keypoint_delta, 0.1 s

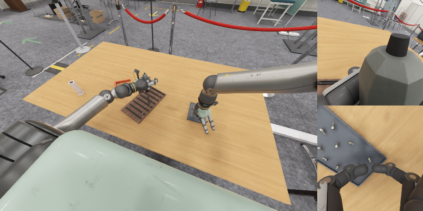R 258 611 328, 12 99 3, 44 -3 -90, 5, tips 0 -12 129, 23 102 129, 0 11 130, -23 103 129. L -20 473 535, 80 14 58, 59 -30 -75, 0, tips 0 -1 138, 23 33 50, 0 17 77, -23 33 50. Base. Head 20 55. Camera 635, 0 82 57, 100 0 0

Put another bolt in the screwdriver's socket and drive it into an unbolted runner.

R500500500502499496498500504t500500500i500501499m500500500r500500500 L500503500499502501499503500t500485493i499455470m501473443r501453470 B500500500
